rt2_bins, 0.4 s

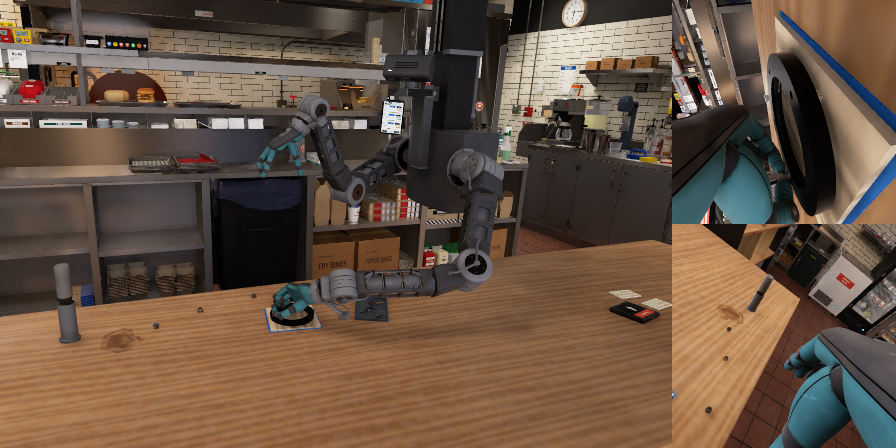R 597 13 373, 0 0 -100, 100 -1 0, 96, tips 15 -12 123, 21 106 124, 4 106 125, -13 107 122. L 693 244 25, 87 -2 -48, 3 100 0, 3, tips 17 -35 106, 18 -60 107, 6 -45 63, -10 -43 56. Base. Camera 1023 1426 623, -38 -88 -27, -92 39 3

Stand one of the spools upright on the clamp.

0 128 128 128 128 128 128 0 128 128 128 128 128 128 128 128 128 128 128 128 128 128 128 128 128 128 231 127 137 130 127 120 130 128 128 128 128 128 128 128 128 128
